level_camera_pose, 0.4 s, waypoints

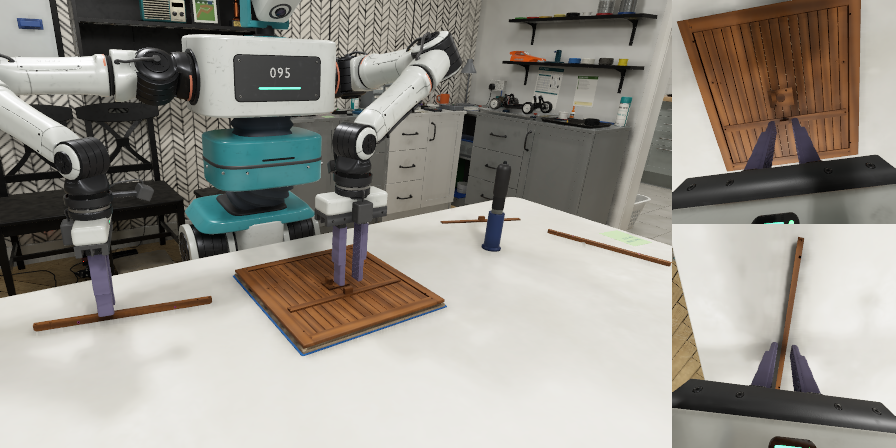R -389 427 706, 0 100 0, 37 0 -93, 24. L 37 401 791, 0 100 0, 85 0 52, 30. Base. Camera 457, 1 35 94, 100 -3 0
R403607426500600500537500407024 L509600448500600500585500552030 B500500500

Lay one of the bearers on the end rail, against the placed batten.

R403611427500600500537500407024 L509593448500600500585500552030
